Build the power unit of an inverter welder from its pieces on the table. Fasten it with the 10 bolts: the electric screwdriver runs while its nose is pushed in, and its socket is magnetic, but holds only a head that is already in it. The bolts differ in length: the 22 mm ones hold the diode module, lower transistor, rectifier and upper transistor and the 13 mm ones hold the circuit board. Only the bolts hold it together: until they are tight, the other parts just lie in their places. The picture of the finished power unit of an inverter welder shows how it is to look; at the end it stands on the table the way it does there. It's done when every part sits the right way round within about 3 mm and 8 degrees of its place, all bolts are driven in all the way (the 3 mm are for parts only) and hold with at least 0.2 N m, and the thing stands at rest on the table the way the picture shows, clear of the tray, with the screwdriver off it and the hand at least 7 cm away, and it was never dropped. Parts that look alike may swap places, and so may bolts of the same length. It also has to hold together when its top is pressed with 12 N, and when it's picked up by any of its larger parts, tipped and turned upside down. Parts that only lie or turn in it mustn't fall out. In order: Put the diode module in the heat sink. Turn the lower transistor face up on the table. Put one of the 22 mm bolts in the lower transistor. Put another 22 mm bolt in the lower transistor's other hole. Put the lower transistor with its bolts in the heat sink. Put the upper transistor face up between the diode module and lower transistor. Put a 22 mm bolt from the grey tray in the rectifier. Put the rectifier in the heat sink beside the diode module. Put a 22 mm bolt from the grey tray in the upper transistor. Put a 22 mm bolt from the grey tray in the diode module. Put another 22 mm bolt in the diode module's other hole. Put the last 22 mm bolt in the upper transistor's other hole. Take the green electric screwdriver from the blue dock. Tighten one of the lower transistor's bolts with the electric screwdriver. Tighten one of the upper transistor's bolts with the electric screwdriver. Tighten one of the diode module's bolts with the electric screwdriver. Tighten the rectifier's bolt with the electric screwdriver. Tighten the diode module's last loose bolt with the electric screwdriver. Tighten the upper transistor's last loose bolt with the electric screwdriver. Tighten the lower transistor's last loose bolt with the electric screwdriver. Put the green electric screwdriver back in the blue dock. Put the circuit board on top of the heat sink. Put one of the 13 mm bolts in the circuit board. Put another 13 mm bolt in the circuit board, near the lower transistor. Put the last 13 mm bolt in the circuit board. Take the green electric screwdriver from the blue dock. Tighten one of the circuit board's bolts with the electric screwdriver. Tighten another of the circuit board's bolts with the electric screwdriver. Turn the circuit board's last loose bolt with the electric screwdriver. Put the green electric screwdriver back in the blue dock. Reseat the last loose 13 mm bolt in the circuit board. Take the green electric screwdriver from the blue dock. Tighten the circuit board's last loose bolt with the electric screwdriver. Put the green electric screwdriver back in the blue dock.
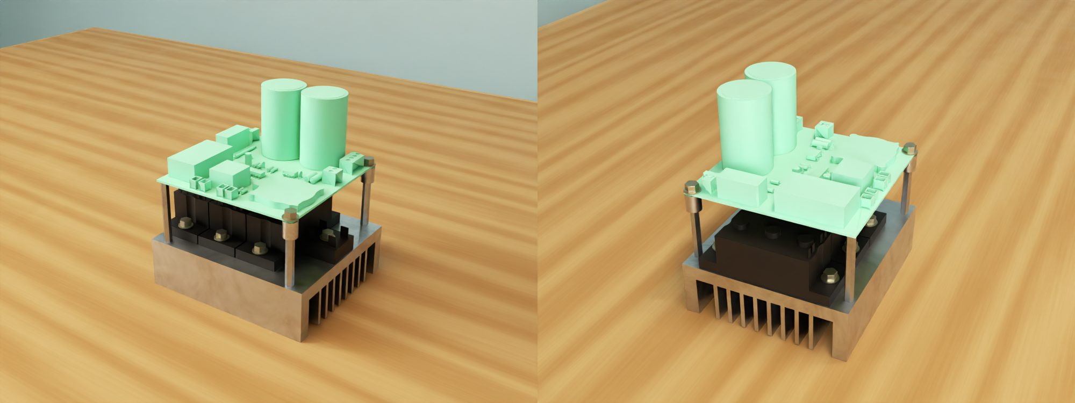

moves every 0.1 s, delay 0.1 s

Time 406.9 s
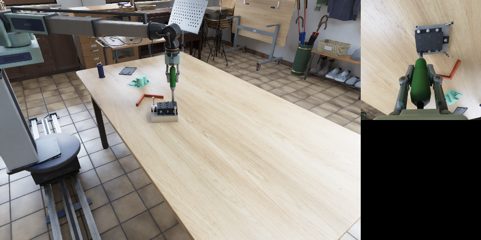C533 R494617525503600501400503495030e471560531

R500505500
hold
hold
hold
R500505500
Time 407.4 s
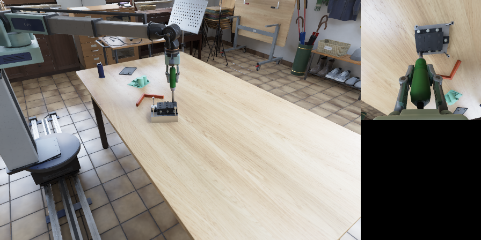C533 R494618525503600501400503495030e471560531

hold
hold
R500505500
hold
R500505500
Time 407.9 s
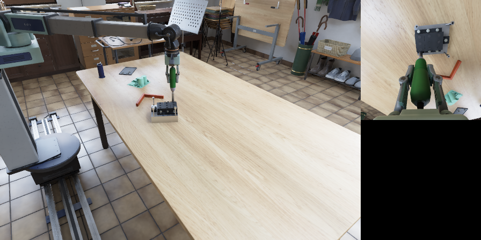C533 R494618525503600501400503495030e471560531

hold
R500505500
hold
R500506500
hold
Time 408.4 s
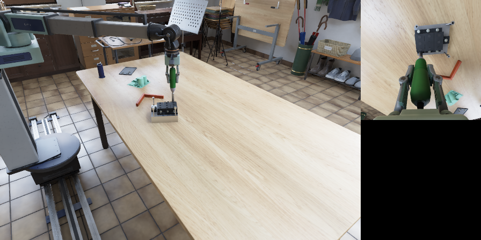C533 R494618525503600501400503495030e471561531

hold
hold
R500506499
hold
hold
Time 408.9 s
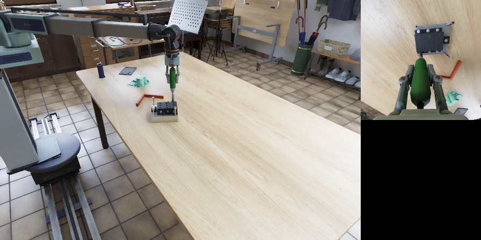C533 R494619525503600501400503495030e471561531

R500506500
hold
hold
hold
hold
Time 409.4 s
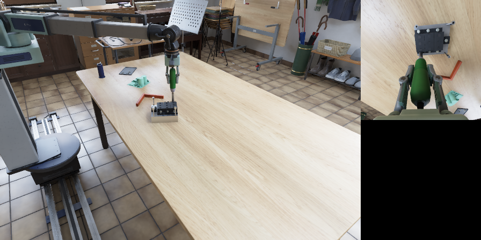C533 R494619525503600501400503495030e471561531

hold
hold
hold
hold
hold
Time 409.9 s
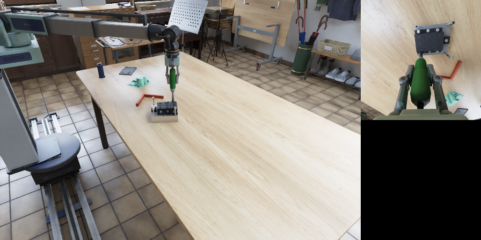C533 R494619525503600501400503495030e471562531

hold
R500505500
hold
hold
R500504500
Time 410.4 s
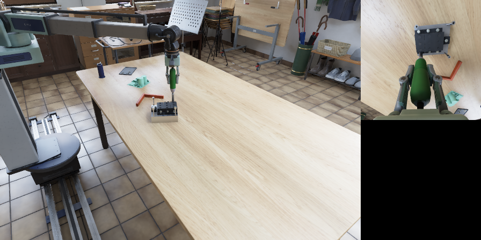C533 R494619525503600501400503495030e471562531

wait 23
R500503500
R500497500
R500488500
R500479500
R498471500
R489473499
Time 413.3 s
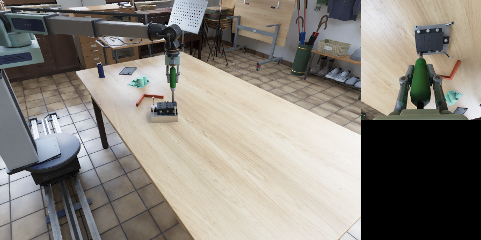C533 R495617525502600501400502495030e471559531

R479484498
R475493498
R476497498
R485499499
hold
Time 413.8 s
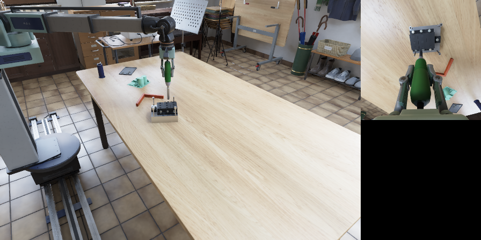C533 R487610524503600501400503495030e464553531

hold
hold
hold
R499499500
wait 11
R500502499
R500504499
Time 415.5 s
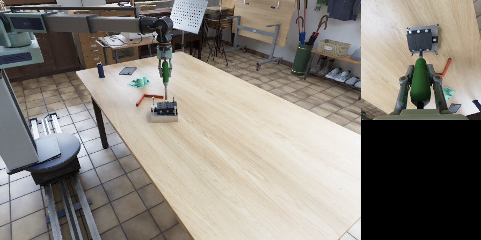C533 R485610524502600501400502495030e462553531

R500506499
R500506499
R500506500
R500506500
R500507499
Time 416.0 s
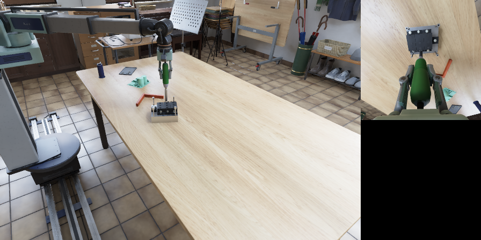C533 R486613524502600501400502495030e462555531

R500506499
R499506499
R499505499
R500506499
R500503499
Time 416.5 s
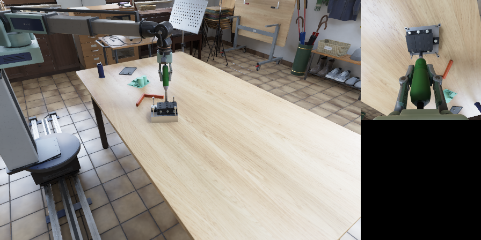C533 R485616524503600501400503495030e462558530

R500503500
R500504500
R500505500
R501505500
R501505500
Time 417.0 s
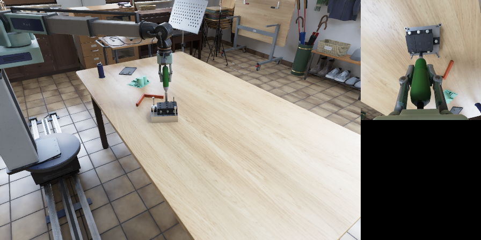C533 R486616524503600501400503495030e462559530

hold
R500502500
R500503500
hold
R500503500
hold
R500504500
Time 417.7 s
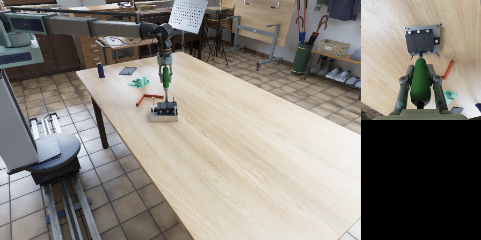C533 R486617524503600501400503495030e462560530

hold
hold
R500504499
hold
hold
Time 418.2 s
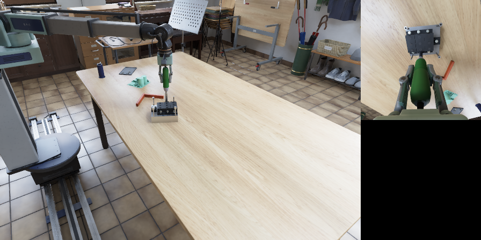C533 R486618524503600501400503495030e462560531

R500504500
R500505500
hold
hold
hold
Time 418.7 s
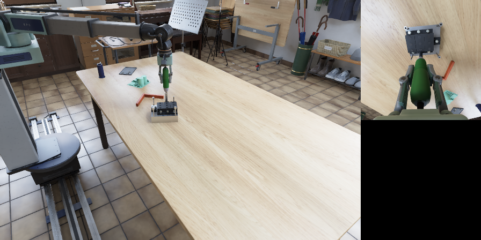C533 R486618524503600501400503495030e462560530

R500505499
hold
hold
R500505500
hold
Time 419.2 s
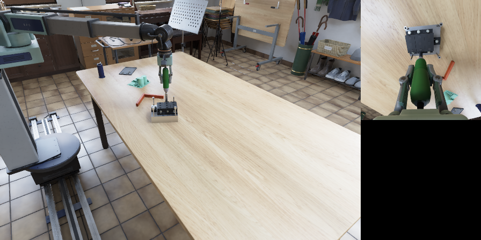C533 R486618524503600501400503495030e462561530

R500505500
hold
R500505499
hold
R500505499
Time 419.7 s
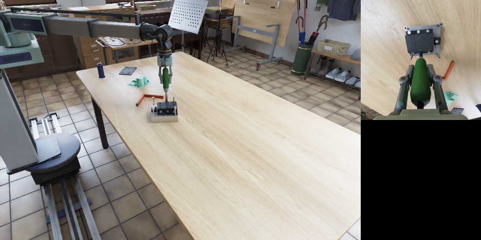C533 R486619524503600501400503495030e462561531

R500506500
hold
hold
hold
R500505499
